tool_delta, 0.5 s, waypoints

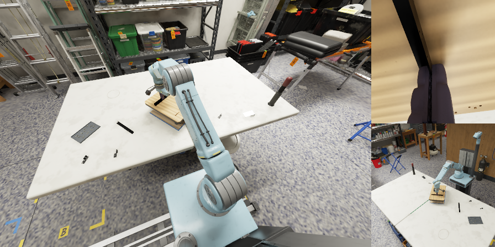R -164 563 682, -1 100 1, -81 -1 59, 1. Base. Camera 675, 0 78 62, 100 0 0

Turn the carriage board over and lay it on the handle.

R500499500500500500499 B500500500
